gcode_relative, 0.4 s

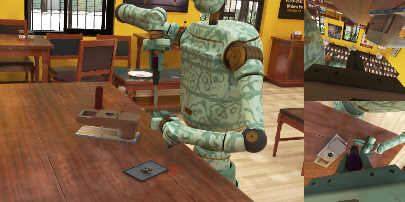R 310 -41 1081, 3 22 -97, -50 85 18, 35. L 314 9 890, -9 -100 0, 100 -9 0, 4. Base. Camera 1018 1432 1423, -41 -87 -29, -91 41 8

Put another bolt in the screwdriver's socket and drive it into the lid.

T1 G91 G1 X-0.4 Y-1.0 Z-5.6 A0.5 B0.0 C0.3 S24.6
T2 G91 G1 X0.0 Y0.0 Z0.0 A0.0 B0.0 C0.0 S0.0
